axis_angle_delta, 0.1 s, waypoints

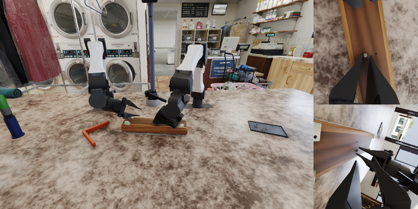R 323 -73 862, -6 93 -37, -43 31 85, 28. L 342 5 824, -28 -39 -88, -87 50 5, 14. Camera 922 -11 1167, -91 4 -41, 5 100 -1

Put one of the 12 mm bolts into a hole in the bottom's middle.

right position: 0.1 0.0 0.0; rotation: -0.36 -0.83 -0.43 0.3; gripper: 2.8
left position: -0.2 0.1 1.0; rotation: 0.62 -0.65 -0.45 0.5
